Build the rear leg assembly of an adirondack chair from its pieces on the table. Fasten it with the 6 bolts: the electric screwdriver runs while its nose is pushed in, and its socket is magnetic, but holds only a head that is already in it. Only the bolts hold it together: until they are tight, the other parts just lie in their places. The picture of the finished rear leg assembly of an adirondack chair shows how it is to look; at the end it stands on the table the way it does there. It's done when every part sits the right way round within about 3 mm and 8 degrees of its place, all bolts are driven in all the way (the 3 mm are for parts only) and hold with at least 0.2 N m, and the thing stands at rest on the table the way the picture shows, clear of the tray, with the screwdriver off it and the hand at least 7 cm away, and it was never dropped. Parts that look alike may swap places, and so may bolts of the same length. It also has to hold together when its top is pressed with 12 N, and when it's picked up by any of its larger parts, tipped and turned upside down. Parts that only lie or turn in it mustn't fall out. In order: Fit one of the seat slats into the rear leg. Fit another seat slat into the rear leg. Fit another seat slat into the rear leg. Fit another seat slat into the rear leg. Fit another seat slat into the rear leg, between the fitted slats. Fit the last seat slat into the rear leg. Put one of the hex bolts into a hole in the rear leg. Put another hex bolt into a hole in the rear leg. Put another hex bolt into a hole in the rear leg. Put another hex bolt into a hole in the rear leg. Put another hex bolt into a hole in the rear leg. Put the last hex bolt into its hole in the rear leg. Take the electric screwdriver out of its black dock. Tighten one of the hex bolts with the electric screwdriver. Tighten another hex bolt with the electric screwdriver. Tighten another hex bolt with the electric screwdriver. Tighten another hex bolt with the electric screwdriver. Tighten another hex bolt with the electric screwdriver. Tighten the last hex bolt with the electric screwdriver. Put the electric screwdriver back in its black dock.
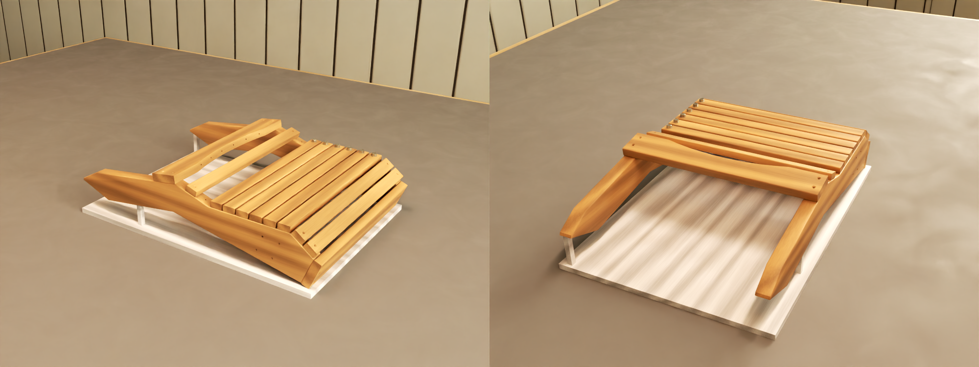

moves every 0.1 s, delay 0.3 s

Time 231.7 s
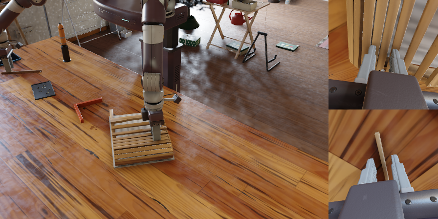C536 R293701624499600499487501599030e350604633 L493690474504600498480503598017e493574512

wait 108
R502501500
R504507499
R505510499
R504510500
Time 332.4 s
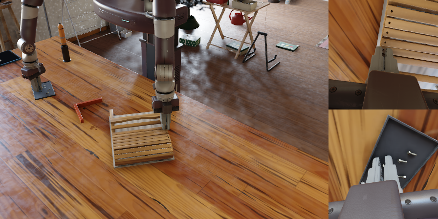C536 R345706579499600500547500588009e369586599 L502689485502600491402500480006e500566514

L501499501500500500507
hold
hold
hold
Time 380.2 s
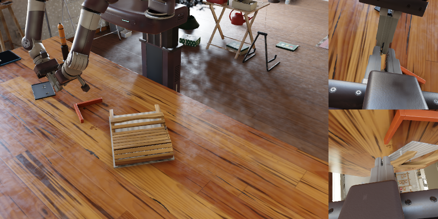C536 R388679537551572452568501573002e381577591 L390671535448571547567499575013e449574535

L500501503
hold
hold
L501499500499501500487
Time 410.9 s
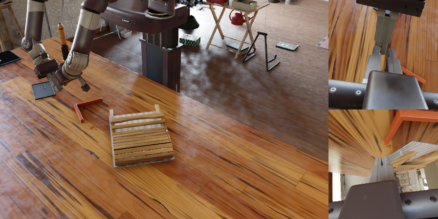C536 R388679536551571452568501573002e380578590 L390671535448571547567500574014e449573535

L497504503
L499501502
hold
hold
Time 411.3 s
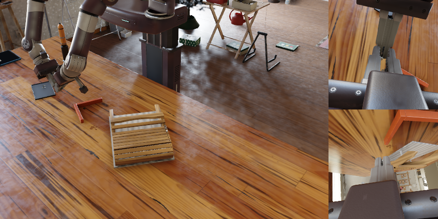C536 R388679536551571452568500573002e380578590 L388674536448571547567500574014e448575536

L501499501500500500486
hold
hold
hold
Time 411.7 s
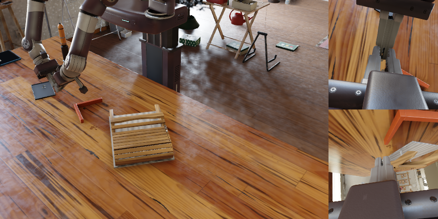C536 R388679536551571452568500573002e380578590 L388674536448571547567500574006e448575536

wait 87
R500499500500500500514
R500499500500500500508
R501499501
hold
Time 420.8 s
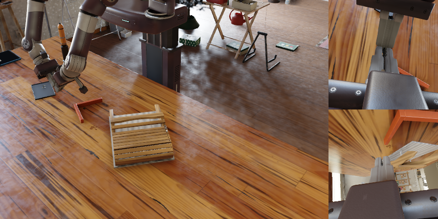C536 R388679537551571452568500573002e380578590 L388674536448571547567500574006e448575536

R500497503 L502498499
R495491507500499501500 L505494496
R490487512498495504500 L511491493501498497500
R489492517495485510500 L520492488504494492500
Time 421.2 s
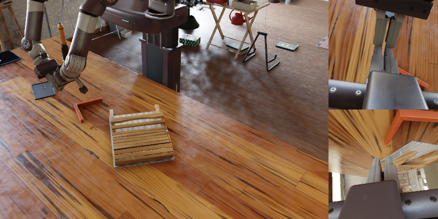C536 R388679537551571452568500573009e380577590 L388674536448571547567500574006e448575536

R489499519492476516500 L529495484506489487500
R490505519490469519500 L535500481507485483500
R490508518490465521500 L539503480508482480500
R490508518489463520500 L540504480507481479500
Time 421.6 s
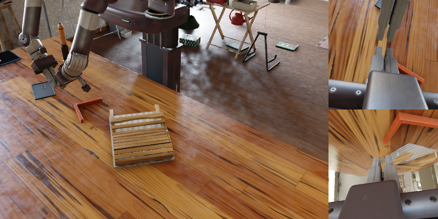C536 R384676542550574456556511582009e378573593 L395671532450573546562492578006e451571533

R490508518489462519500 L540504480506480480500
R490508518488463518500 L540504480505479482500
R489508518488463517500 L541505479503479483500
R489507517488462517500 L541504478502479484500
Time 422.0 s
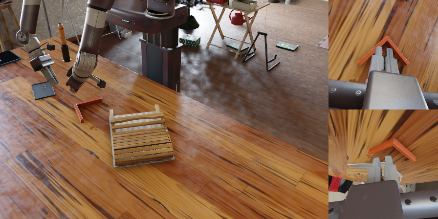C536 R379679550547583468502535594009e377573595 L411672523460581543534470589006e457566527

R490507515489461516500 L541503478501478485500
R491507516489461515500 L541503480500477486500
R492508517490461514500 L541503481500477487500
R491508517490461514500 L541504481500477488500
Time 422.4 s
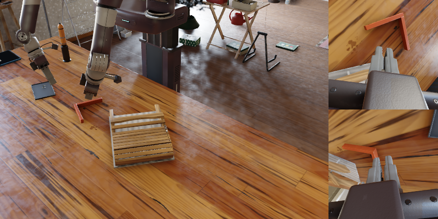C536 R374683557540589477444543571009e378573597 L428674514467588536496461592006e465563523

R490508517491460513500 L541505480500477488500
R490507517492460512500 L541505479500476488500
R491506516493460511500e504504505 L541505479499476488500
R490506516494459511500 L541504479498475488500
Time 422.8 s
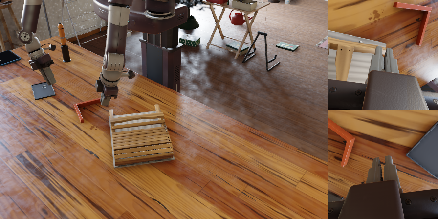C536 R370687563532593484408535520009e378574599 L445676505473593526459464584006e474560519

R490507518496458510500 L541503479498475489500
R489506518497458509500 L542502478498475490500
R489507518497458508500 L542503478498475490500
R488507517498458507500 L541503478497475490500
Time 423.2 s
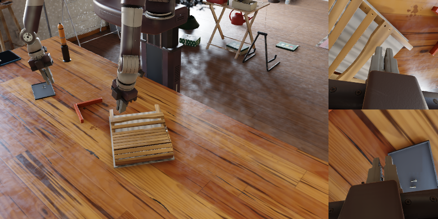C536 R365690571523597492413516453009e379575601 L465678495481597515424476560006e482560516

R489507518499458506500 L540503478496474491500
R490507520499459506500 L540502478495474492500
R489507521498459506500 L541502478493475493500
R487508522498460505500 L539503480493475493500
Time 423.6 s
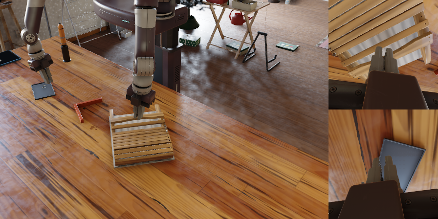C536 R361693577515599500450508414009e379577602 L480679487489599508406487533006e491560513

R486511523497463505500 L536504482493477494500
R486513522496470505500 L530505485494481496500
R488513519496478504500 L523506489495486497500
R492513511498488503500 L512507494497492498500
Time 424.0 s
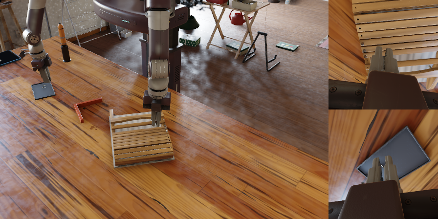C536 R355697587505600503514502401009e377578606 L498681476498600496400498493006e498562511

R496512505499495502500 L504507497
R499507502
hold
hold
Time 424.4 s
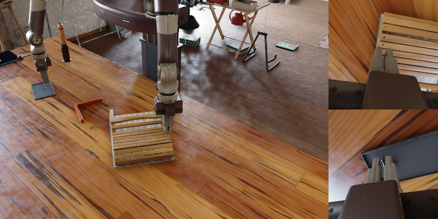C536 R351703592500600500535500406009e375583609 L504684473501600492402500480006e501565511

hold
hold
hold
hold
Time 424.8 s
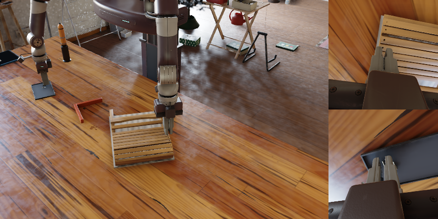C536 R351704592500600500535500406009e375583609 L504685473502600491402500480006e501566510

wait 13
L500501502
L500503504
L500504504
L500503503
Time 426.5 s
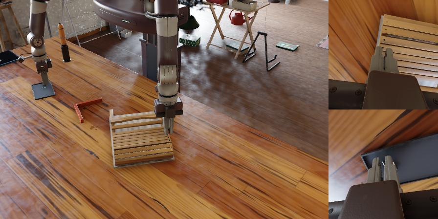C536 R351704592500600500535500406009e375583609 L504685473502600492402500480006e501566510

L500502501
L500502501
hold
L500500500
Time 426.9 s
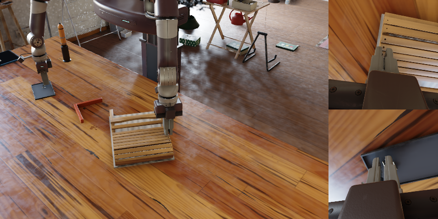C536 R351704592500600500535500406009e375583609 L504687474502600492402500480006e501567510

hold
L500500500
L500501501
L500503501
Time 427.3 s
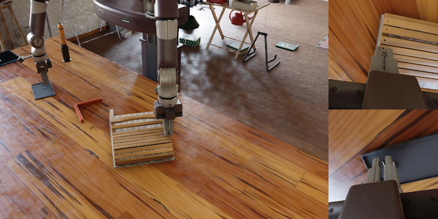C536 R351704592500600500535500406009e375583609 L504687473502600492402500480006e501568510

L500504501
L500499501
hold
hold
hold
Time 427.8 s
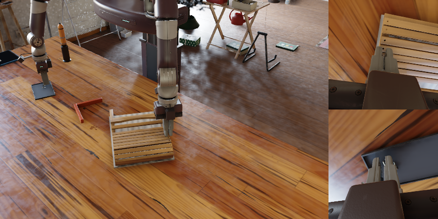C536 R351704592500600500535500406009e375583609 L504687474502600491402500480006e501568510

hold
hold
hold
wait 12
L501500501
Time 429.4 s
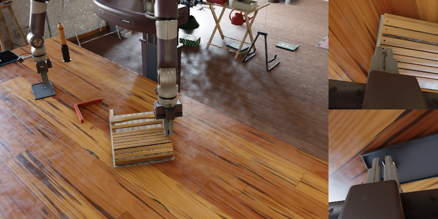C536 R351704592500600500535500406009e375583609 L504687473502600491402500480006e501568510

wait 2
L501500500
hold
L501500501
L500501501
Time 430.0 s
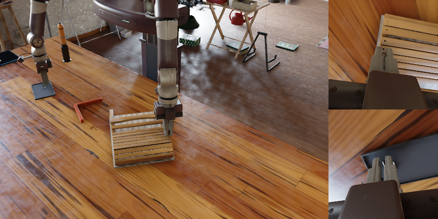C536 R351704592500600500535500406009e375583609 L504688473502600492402500480006e501568510

L500503501
L500503501
L500502501
L500501501
